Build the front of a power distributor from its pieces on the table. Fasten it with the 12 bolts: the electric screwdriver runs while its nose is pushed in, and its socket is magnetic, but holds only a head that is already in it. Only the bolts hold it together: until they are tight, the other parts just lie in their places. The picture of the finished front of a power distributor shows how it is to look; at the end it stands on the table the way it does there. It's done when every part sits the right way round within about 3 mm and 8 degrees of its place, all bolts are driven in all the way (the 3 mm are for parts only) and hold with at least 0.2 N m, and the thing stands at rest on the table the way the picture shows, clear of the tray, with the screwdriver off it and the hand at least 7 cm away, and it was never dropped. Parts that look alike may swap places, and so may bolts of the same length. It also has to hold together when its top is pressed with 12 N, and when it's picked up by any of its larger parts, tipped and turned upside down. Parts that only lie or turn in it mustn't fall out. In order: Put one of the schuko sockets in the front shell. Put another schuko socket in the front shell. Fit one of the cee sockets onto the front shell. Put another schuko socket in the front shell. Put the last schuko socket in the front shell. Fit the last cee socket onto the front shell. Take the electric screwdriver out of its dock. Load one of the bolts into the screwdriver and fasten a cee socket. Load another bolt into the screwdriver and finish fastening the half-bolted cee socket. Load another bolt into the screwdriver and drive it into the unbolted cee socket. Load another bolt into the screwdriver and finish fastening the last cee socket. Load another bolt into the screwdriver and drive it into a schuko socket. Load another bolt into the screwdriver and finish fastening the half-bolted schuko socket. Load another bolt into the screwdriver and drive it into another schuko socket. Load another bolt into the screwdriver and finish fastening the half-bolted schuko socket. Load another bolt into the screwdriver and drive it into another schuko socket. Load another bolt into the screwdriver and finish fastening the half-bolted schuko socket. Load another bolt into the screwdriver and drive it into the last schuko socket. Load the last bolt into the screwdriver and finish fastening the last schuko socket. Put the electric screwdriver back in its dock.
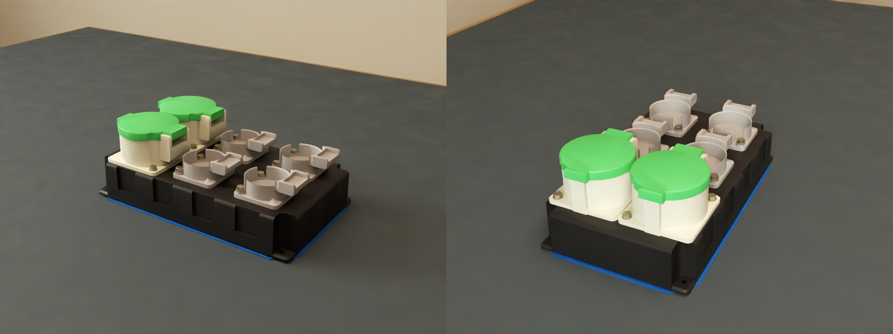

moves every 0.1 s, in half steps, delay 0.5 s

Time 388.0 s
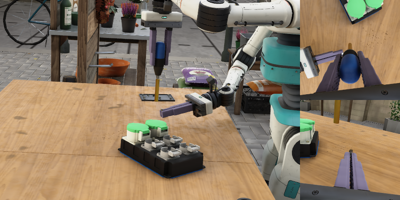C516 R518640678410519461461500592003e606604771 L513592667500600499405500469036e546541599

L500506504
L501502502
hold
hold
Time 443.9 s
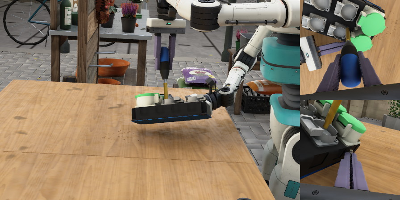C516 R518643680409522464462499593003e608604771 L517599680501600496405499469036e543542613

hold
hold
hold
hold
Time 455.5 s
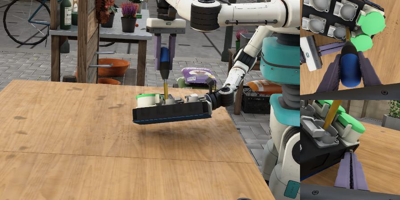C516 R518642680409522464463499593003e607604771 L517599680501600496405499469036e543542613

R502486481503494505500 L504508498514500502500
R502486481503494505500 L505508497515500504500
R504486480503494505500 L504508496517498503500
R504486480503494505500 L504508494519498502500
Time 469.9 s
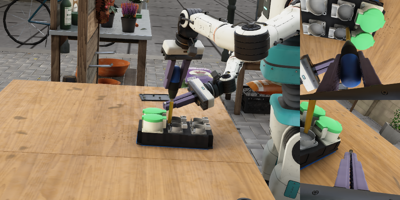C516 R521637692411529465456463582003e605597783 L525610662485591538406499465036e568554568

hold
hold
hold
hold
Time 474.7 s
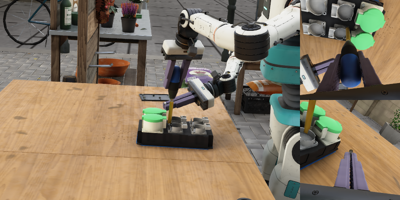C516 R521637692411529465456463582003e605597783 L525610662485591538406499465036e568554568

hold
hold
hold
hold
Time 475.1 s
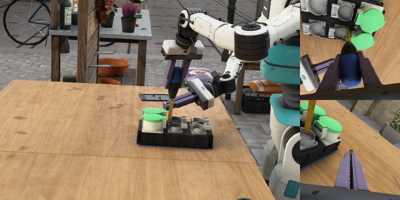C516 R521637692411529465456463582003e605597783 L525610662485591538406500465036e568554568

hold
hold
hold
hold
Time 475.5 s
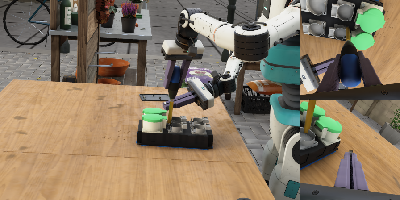C516 R521637692411529465456463582003e605597783 L525610662485591538406499465036e568554568

hold
hold
hold
R499494498502498499500
R498486492500496496500
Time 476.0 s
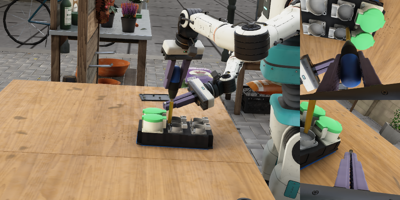C516 R521637692411529465456463582003e605597783 L525610662485591538406499465036e568554568

R495474480499492489500
R490456467499486485500
R489448459499482480500
R488446453499478476500
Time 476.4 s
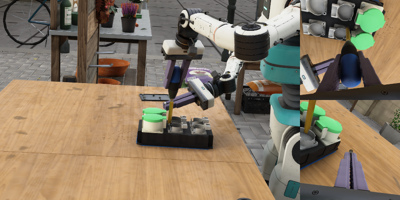C516 R521637692411529465456463582003e605597783 L525610662485591538406499465036e568554568

R488452448498476474500
R489466447497476472500
R491482446497476472500
R491496446499476471500
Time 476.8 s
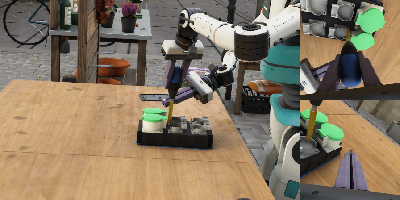C516 R520631688415535460449466579003e599593785 L525610662485591538406499465036e568554568

R493508450500478473500
R493520454499480476500
R493526463499482480500
R494526474499488485500
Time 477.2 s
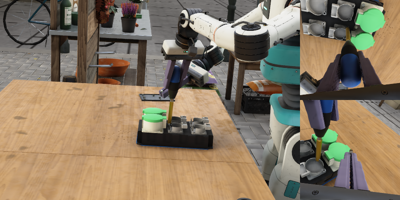C516 R517621677431549446431478569003e584579785 L525610662485591538406499465036e568554568

R497526486500494491500
R500524496
R500518500
R500514500
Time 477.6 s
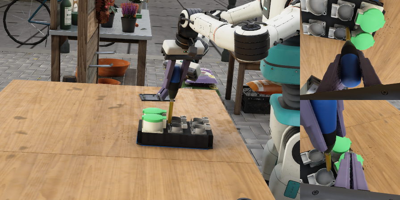C516 R516623666451560436418493557003e571565778 L525610662485591538406499465036e568554568

hold
R500502500
hold
hold
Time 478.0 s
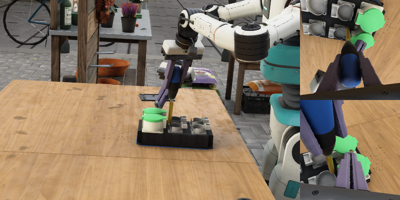C516 R515628662460563433414500551003e567561773 L525610662485591538406500465036e568554568

R500500500
hold
hold
R503506501
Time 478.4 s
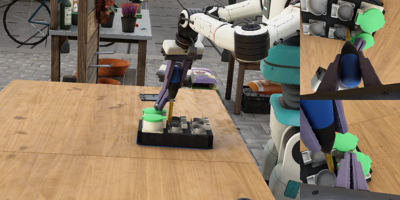C516 R514630662460563433414500551003e567562773 L525610662485591538406500465036e568554568

R503510501
R502512504
R502516504501500497500
R503520505
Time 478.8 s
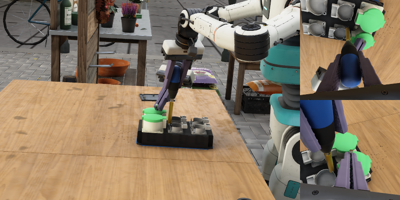C516 R514630662460563433414500552003e567562773 L525610662485591538406499465036e568554568

R503522505
R503524505
hold
R503526505
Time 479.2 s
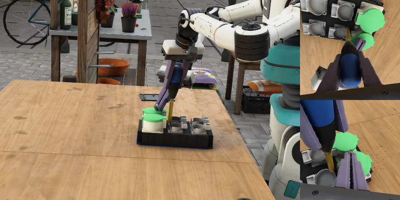C516 R515630662459562433414499551003e568563773 L525610662485591538406499465036e568554568

hold
hold
hold
hold
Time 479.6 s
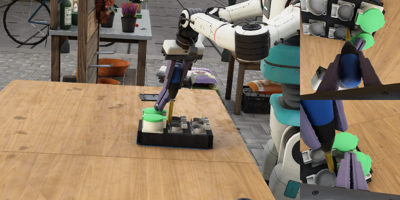C516 R515630662459561432414500551003e568563773 L525610662485591538406499465036e568554568

hold
Re481466485
hold
hold
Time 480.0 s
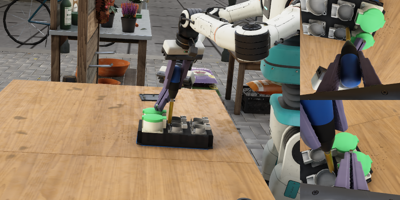C516 R515630662459561432414500551003e568563773 L525610662485591538406499465036e568554568

hold
hold
hold
hold
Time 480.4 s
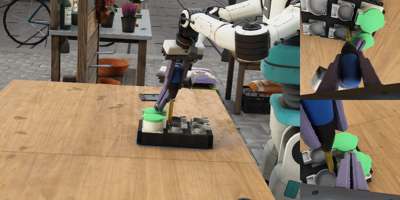C516 R515630662459560431414500551003e567561773 L525610662485591538406499465036e568554568

hold
hold
hold
hold
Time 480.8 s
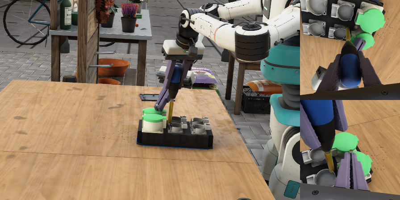C516 R515630662460561432414500551003e566559772 L525610662485591538406499465036e569554568

hold
hold
hold
hold
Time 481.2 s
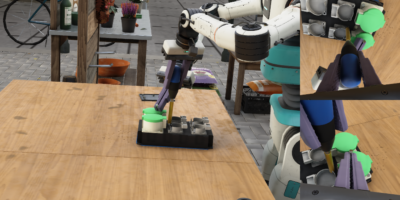C516 R515630662460561432414500551003e566559772 L525610662485591538406499465036e568554568

hold
hold
hold
hold
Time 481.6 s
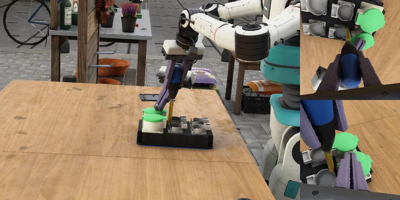C516 R515630662460561432414500551003e566559772 L525610662485591538406499465036e568554568

hold
hold
hold
hold
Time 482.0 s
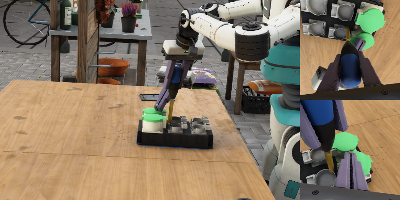C516 R515630662460561432414500551003e566559772 L525610662485591538406499465036e568554568

hold
hold
hold
hold
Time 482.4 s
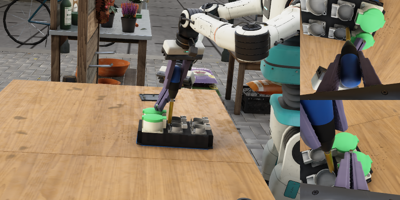C516 R515630662460561432414500551003e566559772 L525610662485591538406499465036e568554568

hold
hold
hold
hold
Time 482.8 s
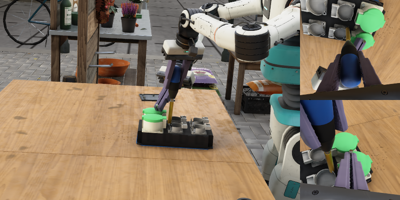C516 R515630662460561432414500551003e566559772 L525610662485591538406499465036e568554568

hold
hold
hold
hold
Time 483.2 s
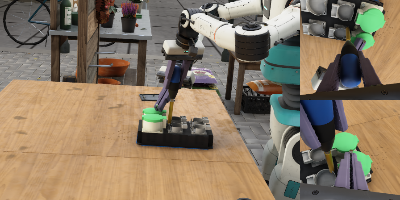C516 R515630662460561432414500551003e566559772 L525610662485591538406499465036e568554568

hold
hold
L502500499498502496507
hold
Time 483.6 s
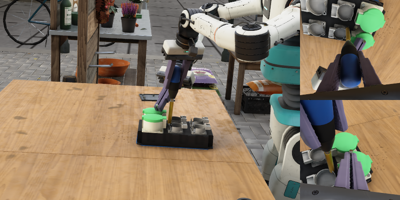C516 R515630662460561432414500551003e566559772 L525610662485591538406499465036e568554568

L501500497497500495500
L501500497495500494500
L503500496490500494500
L503500496488500493500
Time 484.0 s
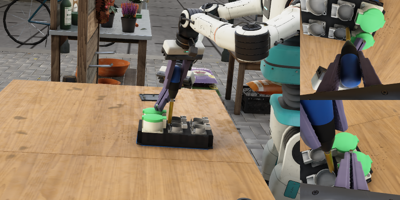C516 R515630662460561432414500551003e566559772 L525610662485591538406499465036e568554568

L504502494485500492500
L503502492484500490500
L505502491481500489507
L505502491479500488500
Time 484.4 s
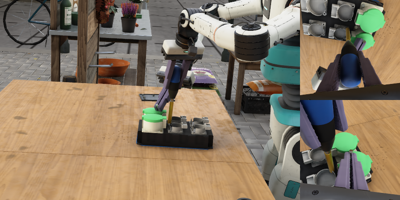C516 R515630662459561432414500551003e566559772 L525610661486592537406499466036e568554569

L503502492479500488500
L503502492481498489500
L503502492482498491500
L504502494484500490500
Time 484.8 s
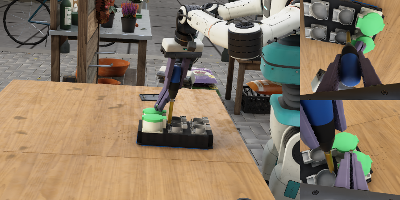C516 R515630662459561432414500551003e566559772 L525610661488595529406499466036e564553573

L502502495488500490500
L503502496492500493500
L503502496495500494500
hold
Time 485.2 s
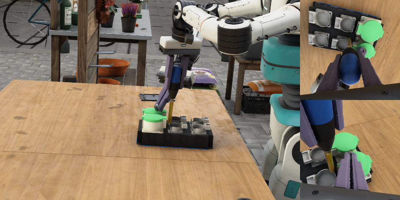C516 R515630662459561432414500551003e566559772 L526610659493599514406499465036e558552580

L501504497
L502502499
hold
hold
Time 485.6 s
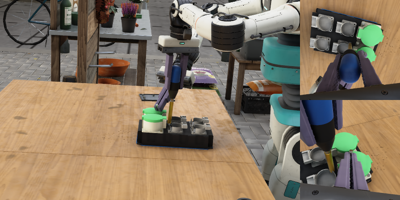C516 R515630662459561432414500551003e566559772 L526610658496600506406499465036e555551584

hold
hold
hold
hold
